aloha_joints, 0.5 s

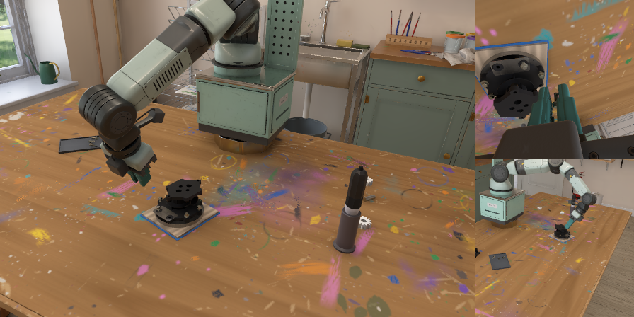R joints -26 73 -44 69 32 81 -13, 502 -23 116, -47 -15 -87, -2 -98 18, 11. Camera 1057 463 545, -80 -37 -47, -43 90 3
[-0.448, 1.267, -0.764, 1.202, 0.554, 1.414, -0.229, 0.11]

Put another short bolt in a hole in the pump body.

[-0.422, 1.355, -0.641, 1.020, 0.595, 1.455, -0.377, 0.00]
